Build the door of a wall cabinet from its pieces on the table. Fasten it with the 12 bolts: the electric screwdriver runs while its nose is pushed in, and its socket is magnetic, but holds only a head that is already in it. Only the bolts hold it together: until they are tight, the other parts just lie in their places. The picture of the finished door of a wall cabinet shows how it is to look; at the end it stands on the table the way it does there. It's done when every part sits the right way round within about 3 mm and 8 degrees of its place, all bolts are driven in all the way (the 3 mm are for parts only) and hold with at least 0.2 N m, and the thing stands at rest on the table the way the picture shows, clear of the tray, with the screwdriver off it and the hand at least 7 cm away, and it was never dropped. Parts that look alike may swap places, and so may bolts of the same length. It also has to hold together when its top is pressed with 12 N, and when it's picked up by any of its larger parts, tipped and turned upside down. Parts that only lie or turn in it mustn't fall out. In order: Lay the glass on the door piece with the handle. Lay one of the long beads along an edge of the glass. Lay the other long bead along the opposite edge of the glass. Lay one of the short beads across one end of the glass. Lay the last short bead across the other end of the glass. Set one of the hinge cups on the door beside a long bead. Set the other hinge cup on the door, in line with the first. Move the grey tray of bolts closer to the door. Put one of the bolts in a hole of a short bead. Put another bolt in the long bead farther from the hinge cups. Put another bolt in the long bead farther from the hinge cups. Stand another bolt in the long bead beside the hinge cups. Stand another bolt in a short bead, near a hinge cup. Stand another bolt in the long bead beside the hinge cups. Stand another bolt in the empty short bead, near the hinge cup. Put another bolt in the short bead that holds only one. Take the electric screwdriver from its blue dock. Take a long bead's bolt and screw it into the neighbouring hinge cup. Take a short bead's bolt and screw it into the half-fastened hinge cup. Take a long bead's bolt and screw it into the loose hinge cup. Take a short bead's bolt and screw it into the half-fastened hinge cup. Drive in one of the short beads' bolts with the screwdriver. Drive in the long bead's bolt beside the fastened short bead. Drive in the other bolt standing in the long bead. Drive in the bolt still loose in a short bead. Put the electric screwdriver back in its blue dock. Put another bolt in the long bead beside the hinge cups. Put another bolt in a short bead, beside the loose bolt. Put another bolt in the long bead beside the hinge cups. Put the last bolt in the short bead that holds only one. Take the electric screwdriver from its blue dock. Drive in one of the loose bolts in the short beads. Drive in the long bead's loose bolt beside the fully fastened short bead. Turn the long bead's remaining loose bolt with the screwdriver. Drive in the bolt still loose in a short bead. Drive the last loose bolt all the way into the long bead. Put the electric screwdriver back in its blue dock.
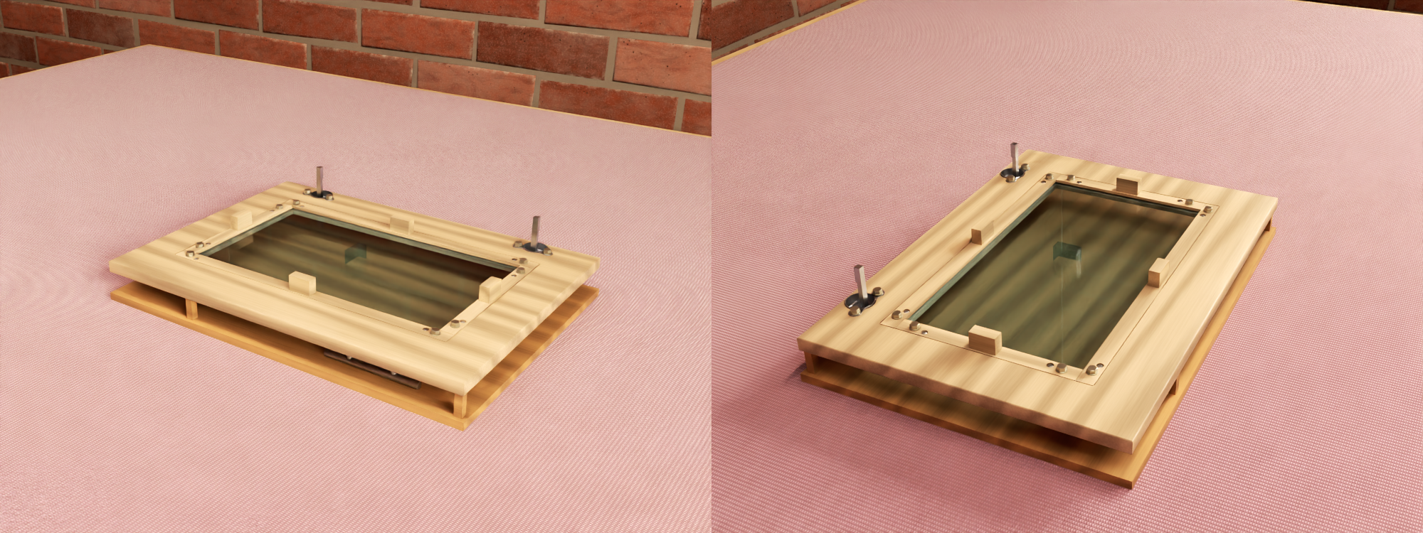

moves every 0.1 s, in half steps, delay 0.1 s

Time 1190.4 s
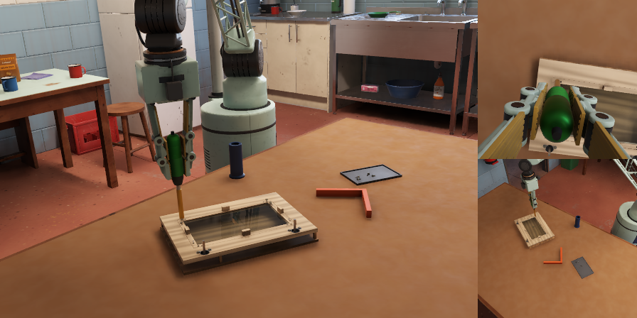C520 R461599513500600503593499536031e480457613

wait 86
R500496500
R500492500
R510484505498500501500
R525476514496500501500
R547478526494500500500
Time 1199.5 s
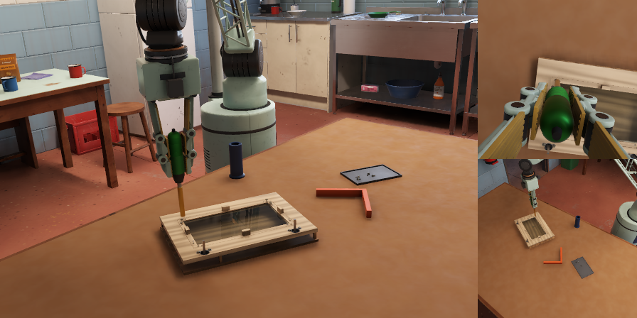C520 R463597515500600502593499536031e482454615

R569488538491500498500
R582496545489500497500
R583492549487500498500
R582492545488500495500
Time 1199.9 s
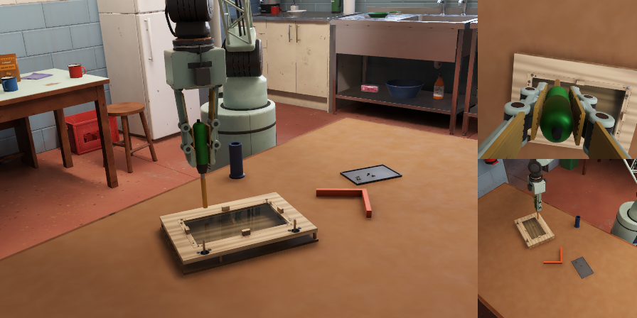C520 R479595523500600492593503536031e491443627

R581492543490500495500
R579494542490498495500
R579494543490498495500
R582496545490500495500
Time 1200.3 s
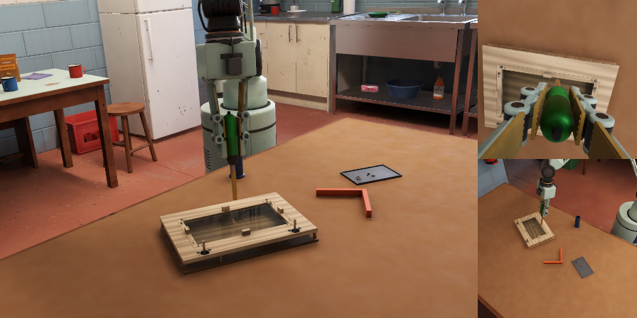C520 R496594533502598483593505536031e499435638

R585498542490500495500
R568502534493500496500
R542506521497500497500
R519506509
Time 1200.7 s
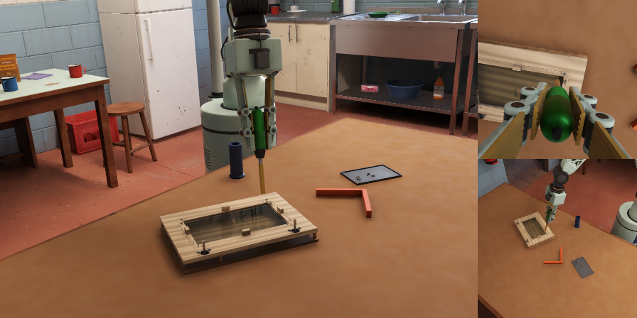C520 R510595540503597476593506535031e504431645

R507502502501498498500
hold
hold
hold
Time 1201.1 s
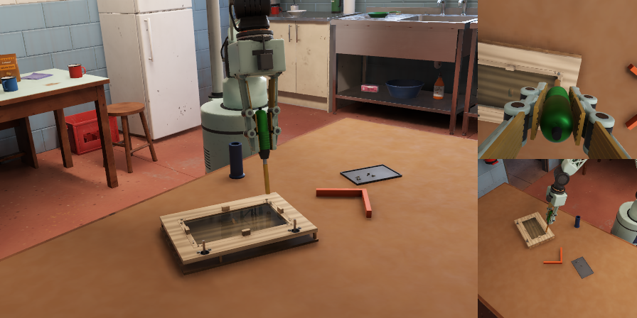C520 R512596540504597476593505536031e505431645

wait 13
R499502504
R496506509
R496510514
R496510516
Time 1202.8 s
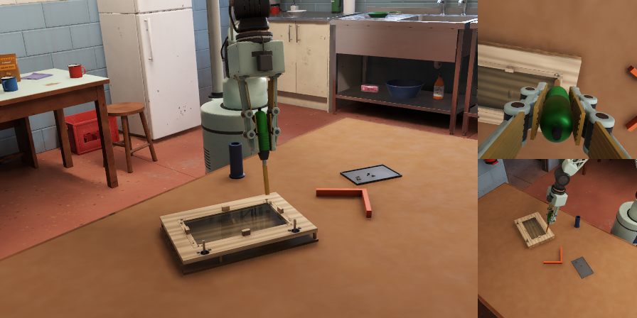C520 R511597541504597476593505536031e505431646

R497508511
R497506505
R500506500
R501506498
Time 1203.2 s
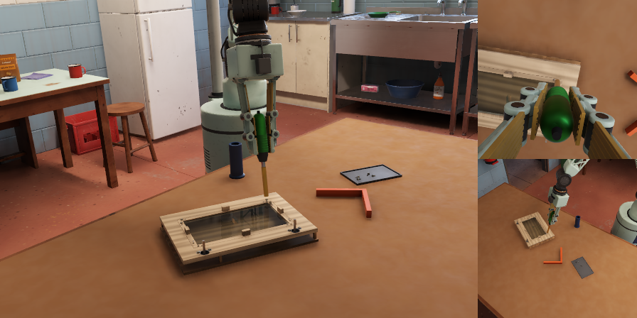C520 R511599543504597476593505536031e505431646

R501504498
R500502500
R500502500
R500500500
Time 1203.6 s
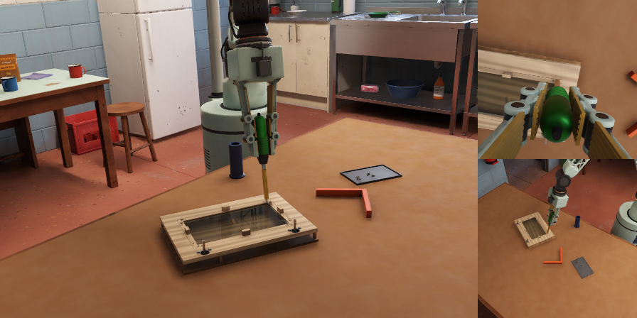C520 R511600543504597476593505536031e505432644

hold
hold
hold
hold
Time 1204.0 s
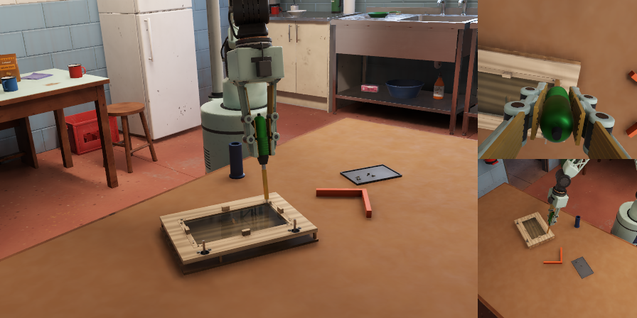C520 R511600543504597476593505536031e505432644

hold
R500500500
hold
R501502502
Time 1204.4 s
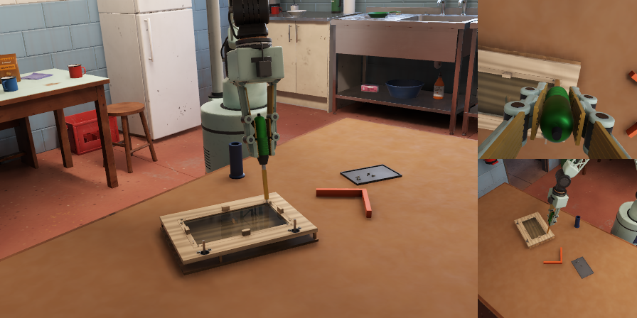C520 R511600543504597476593505536031e505432644

R501502504
R501504504
hold
hold
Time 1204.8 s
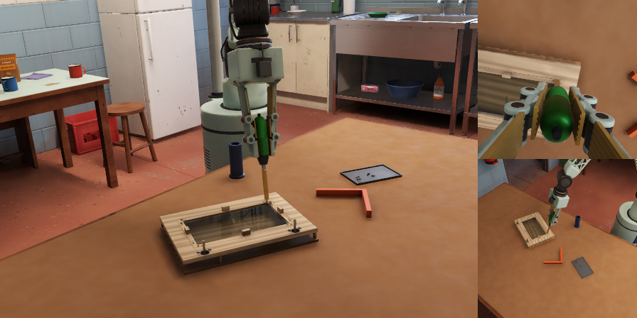C520 R511601543504597475593506536031e505431645

R500504500
R499504498
R501502496
R500500494
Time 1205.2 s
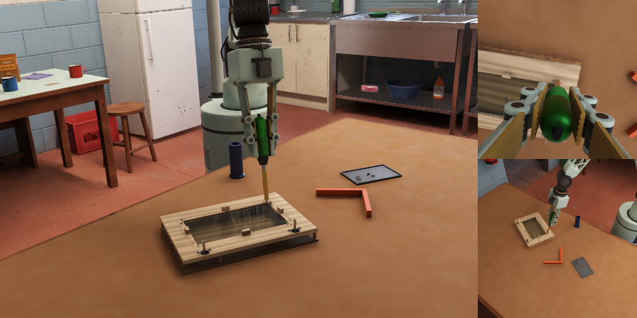C520 R511601543504597475593505536031e505432644

hold
hold
hold
hold
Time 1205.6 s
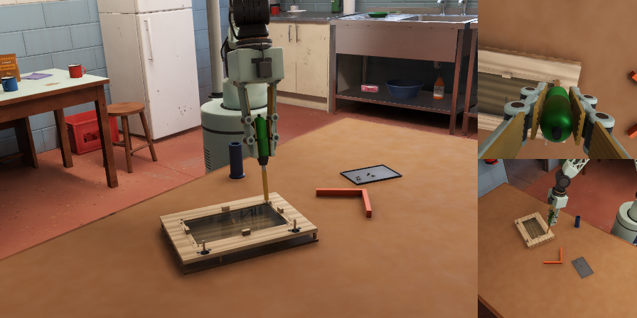C520 R511601542504597477593505536031e505432644

hold
hold
R502498491506502498500
R501496483515502500500
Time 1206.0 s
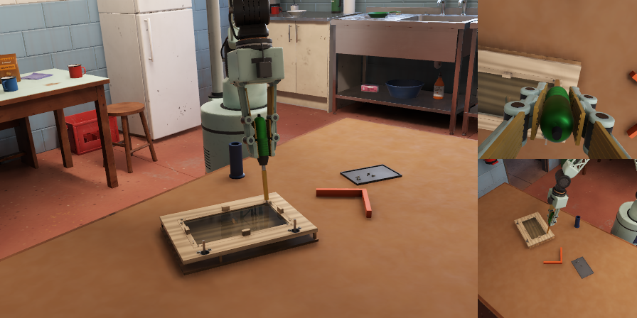C520 R511601542504597477593505536031e505432644

R503494474521500502500
R504494472523500502500
R506496469522500504500
R506498471520500505500
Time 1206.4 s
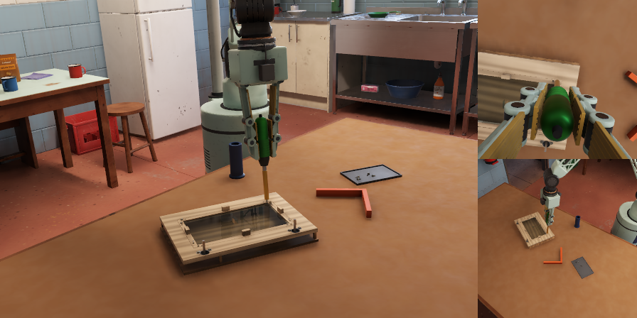C520 R511599537502600494594500535031e506438635

R505502480514500504500
R501506489507500502500
hold
R499508498
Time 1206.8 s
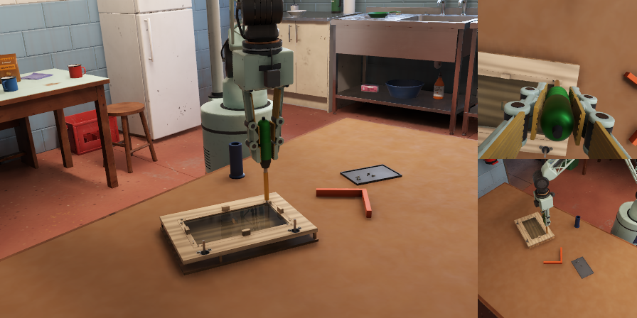C520 R512600533500600504594499535031e507444625

R499508498
R499510498
hold
R498508499
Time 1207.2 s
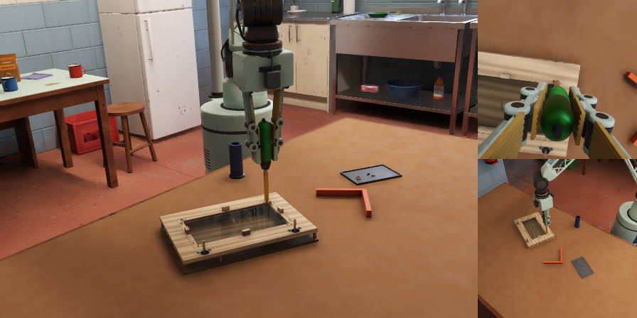C520 R512600533500600505594499535031e507445625

hold
hold
hold
R502506499
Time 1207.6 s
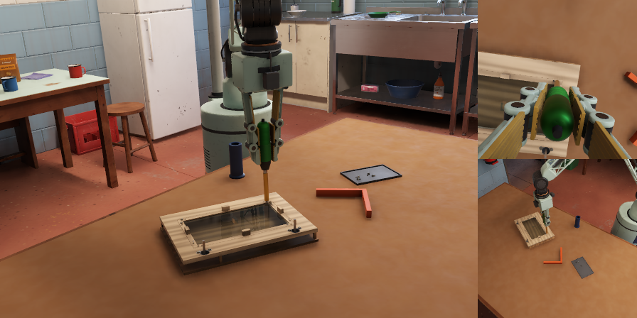C520 R512600533500600505594498535031e507445624

hold
R500508500
hold
hold
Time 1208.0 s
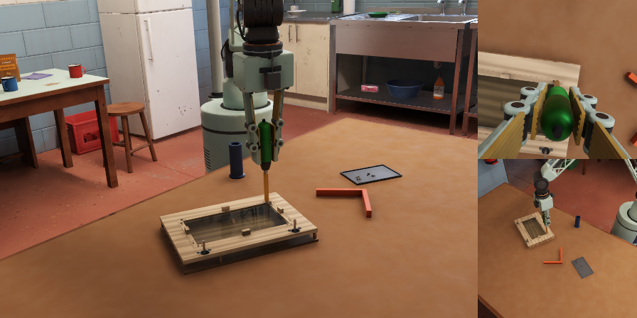C520 R512601533500600504593499535031e507445624

R500506500
hold
hold
R500508500
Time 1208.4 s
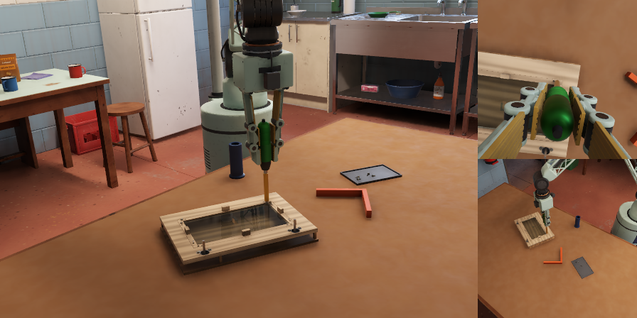C520 R512601533500600504594499535031e507445625

hold
R500508500
hold
R499508498
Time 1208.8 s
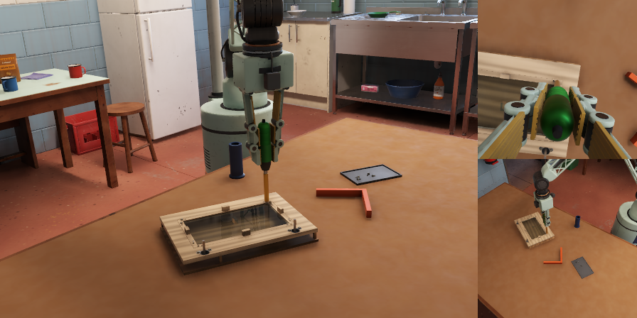C520 R512601533500600504594499535031e507445624

hold
hold
R498508501
hold
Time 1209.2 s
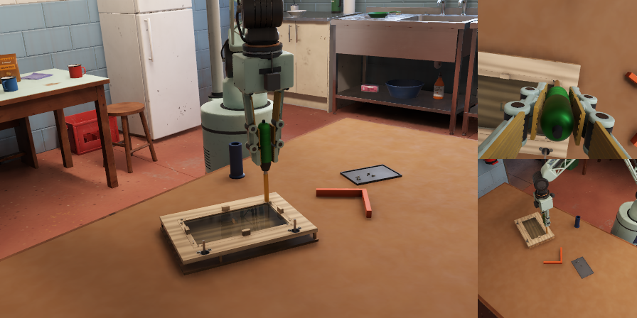C520 R512601533500600504594499535031e507445624

hold
hold
hold
hold
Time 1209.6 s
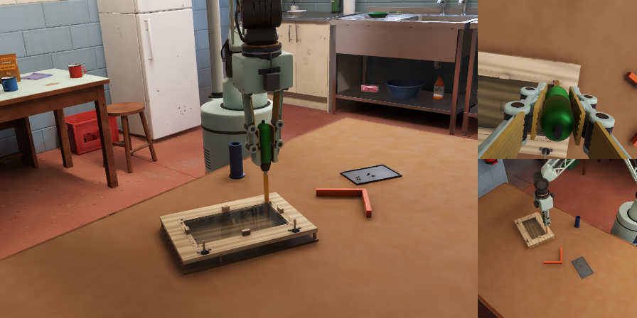C520 R512601533500600504594498535031e507445624

hold
R500506500
hold
hold
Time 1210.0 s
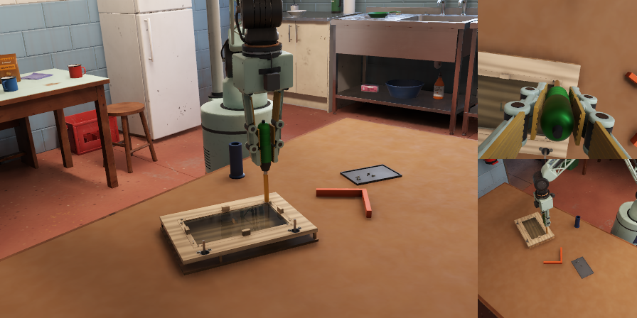C520 R512601533500600504594499535031e507445624

hold
R500504500
R499498498
R499496498
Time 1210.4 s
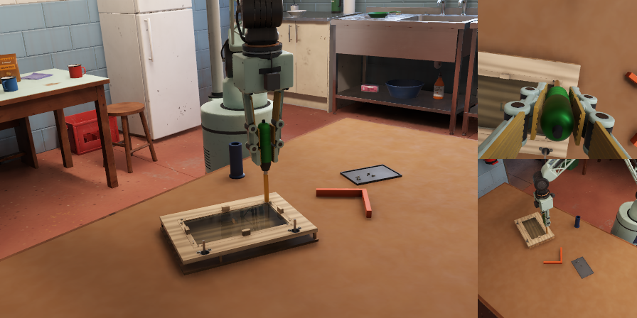C520 R512601533500600504594499535031e507445624

R498500501
R498498501
hold
hold
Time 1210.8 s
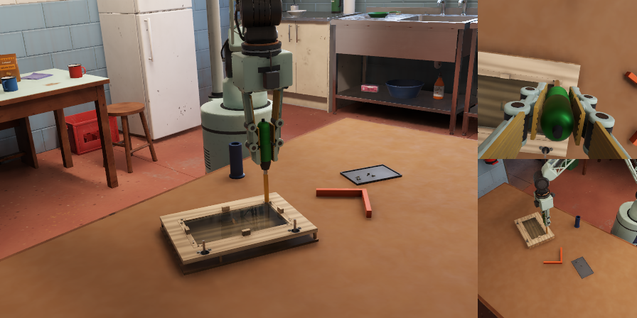C520 R512601533500600504594498535031e507445625

hold
R499498498
R499496498
hold
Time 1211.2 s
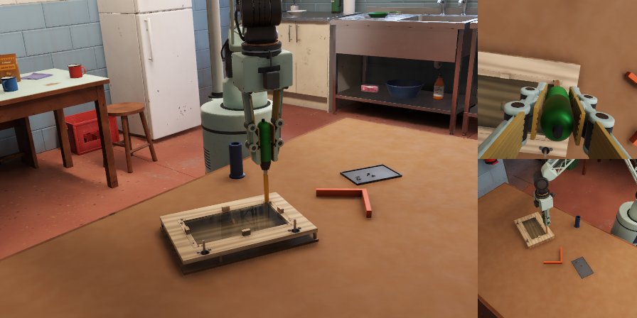C520 R512601533500600505594498535031e507445624

R500494500
hold
R500494500
hold
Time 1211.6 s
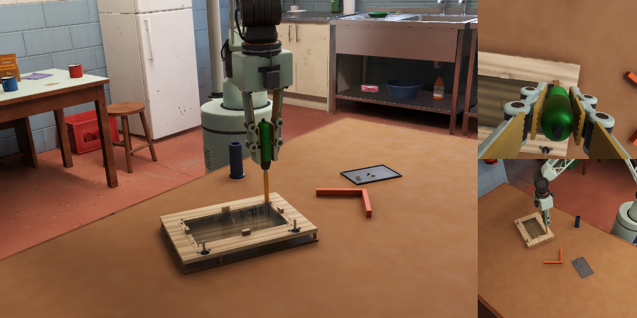C520 R512600533500600504594498535031e507444625

hold
hold
hold
hold
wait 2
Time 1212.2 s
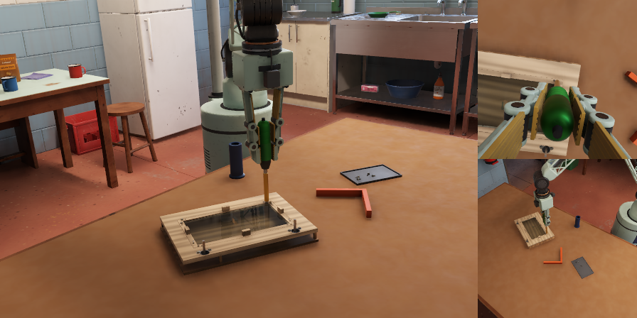C520 R512600533500600503594499535031e507444625

hold
hold
R500498500
hold
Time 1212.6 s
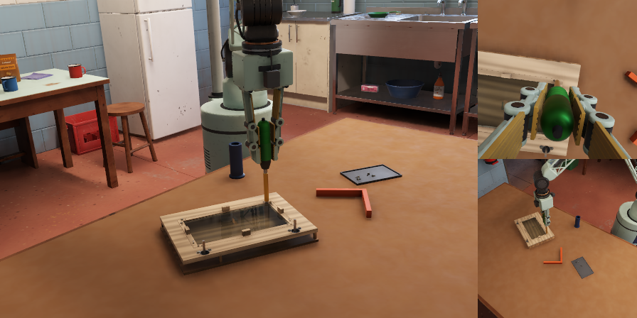C520 R512600533500600503594499535031e507444625

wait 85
R500496500
R500492500
R496480495501500498500
R492464488502500493500
